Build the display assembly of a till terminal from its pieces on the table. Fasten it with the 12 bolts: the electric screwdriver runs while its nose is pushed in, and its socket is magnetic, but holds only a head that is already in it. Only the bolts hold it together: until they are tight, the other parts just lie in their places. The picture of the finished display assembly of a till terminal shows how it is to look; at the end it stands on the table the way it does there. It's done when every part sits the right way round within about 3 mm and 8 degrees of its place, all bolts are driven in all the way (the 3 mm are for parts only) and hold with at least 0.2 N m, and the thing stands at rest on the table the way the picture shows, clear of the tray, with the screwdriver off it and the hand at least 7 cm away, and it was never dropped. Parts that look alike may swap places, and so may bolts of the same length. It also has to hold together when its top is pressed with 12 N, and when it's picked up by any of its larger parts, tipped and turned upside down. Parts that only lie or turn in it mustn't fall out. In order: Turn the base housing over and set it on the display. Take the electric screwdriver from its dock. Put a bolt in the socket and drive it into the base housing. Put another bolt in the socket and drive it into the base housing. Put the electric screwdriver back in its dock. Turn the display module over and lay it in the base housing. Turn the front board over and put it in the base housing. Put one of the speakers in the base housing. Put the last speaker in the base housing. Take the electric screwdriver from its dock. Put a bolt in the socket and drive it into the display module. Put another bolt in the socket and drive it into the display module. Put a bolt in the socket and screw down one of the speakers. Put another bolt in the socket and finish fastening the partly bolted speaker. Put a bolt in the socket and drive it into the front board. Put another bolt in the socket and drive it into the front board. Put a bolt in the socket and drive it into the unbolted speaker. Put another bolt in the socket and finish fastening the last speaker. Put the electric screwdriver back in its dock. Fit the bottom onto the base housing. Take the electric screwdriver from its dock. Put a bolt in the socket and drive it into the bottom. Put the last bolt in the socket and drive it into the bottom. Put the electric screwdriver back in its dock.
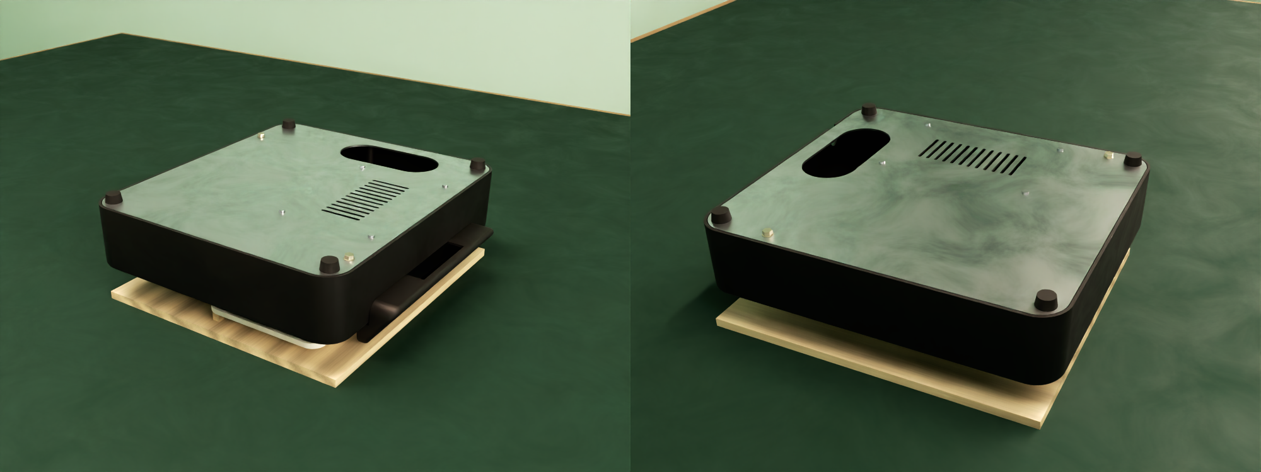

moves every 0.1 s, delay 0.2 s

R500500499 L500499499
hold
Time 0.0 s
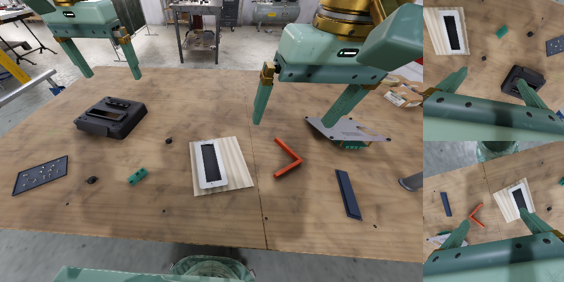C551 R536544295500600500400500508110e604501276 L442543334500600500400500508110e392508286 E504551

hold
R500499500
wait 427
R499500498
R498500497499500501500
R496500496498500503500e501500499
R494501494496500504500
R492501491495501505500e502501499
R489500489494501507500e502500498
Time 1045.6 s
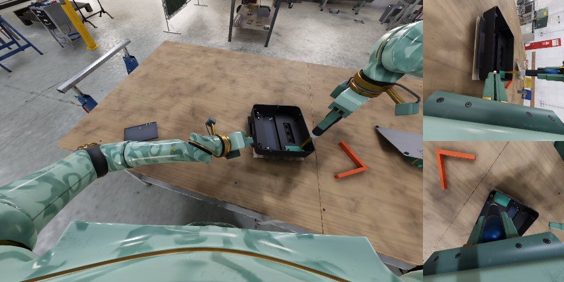C558 R590588320500600501418500443035e632531260 L538608317579546541559424473002e423588290 E503558

L532497492538515510500
L531498493537513510500
L530502494531511509500
L527507496524508506500
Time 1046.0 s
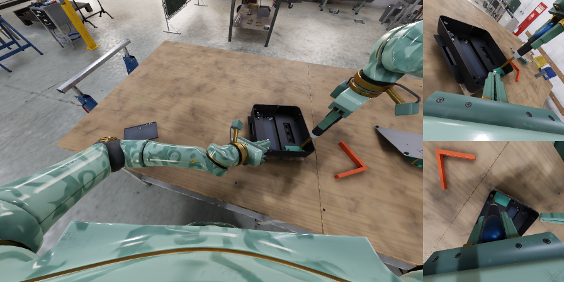C558 R590588320500600501418500443035e632531260 L552607314583533544554463425002e434586294 E503558

L520511499515505504500
L513513502507502502500
L507511502
L503508501
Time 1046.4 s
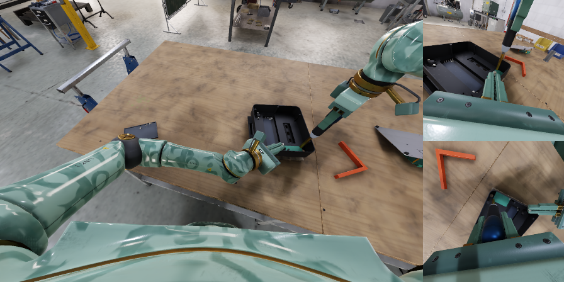C558 R590588320500600501418500443035e632531260 L564609312586525544546499411002e445585295 E503558

hold
L500501501500500500500
hold
hold
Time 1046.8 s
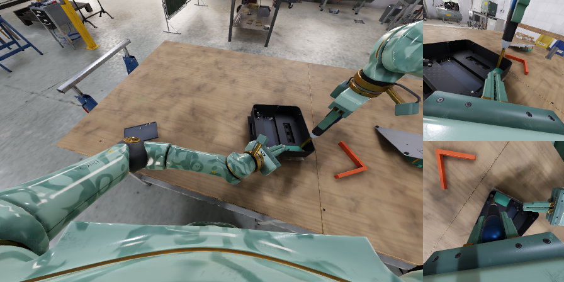C558 R590588320500600501418500443035e632531260 L566612312586525544546501411002e447586293 E503558

L500500500
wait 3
L500502500
L500504500
L500506500
hold
L500505500
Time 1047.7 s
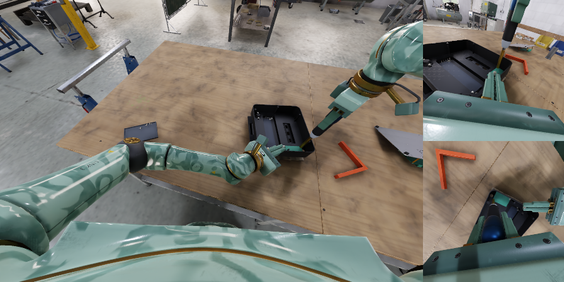C558 R590588320500600501418500443035e632531260 L566613312586524544546501411002e447587293 E503558

R501506500
L500504500
hold
R500505499
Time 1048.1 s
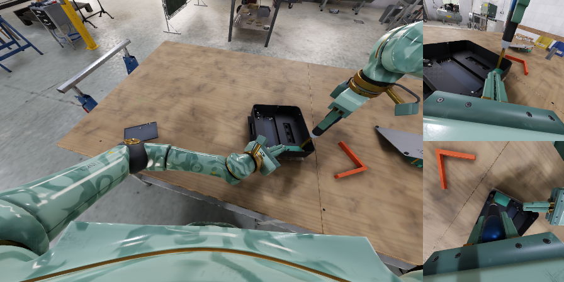C558 R590588320500600501418500443035e632531260 L566613313586523544546501411002e447587293 E503558

hold
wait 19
R500504500
R500502500
R500499500
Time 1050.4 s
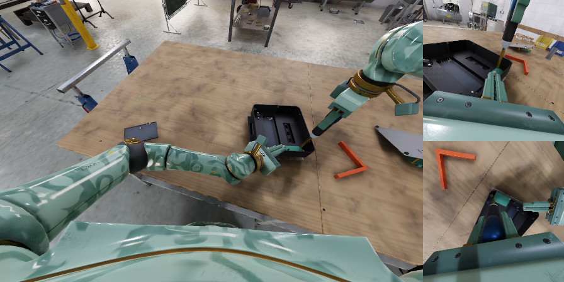C558 R590588320500600501418501443035e632531260 L566613312586524544546501411002e447587293 E503558

R500496500
R500491499
R500483499
R498475499 L499502499
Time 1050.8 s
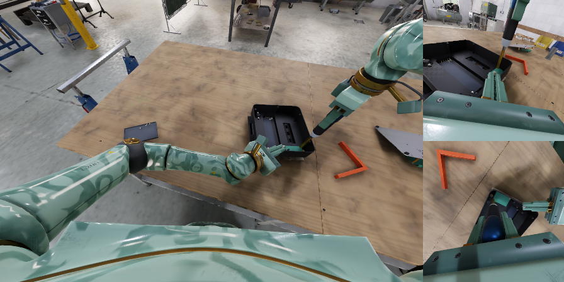C558 R590587320500600500418500443035e632531260 L565612312586524544546501411002e447587292 E503558

R492471501 L497497498
R484471504 L492491497
R472476506 L485485498
R463483507 L478485501
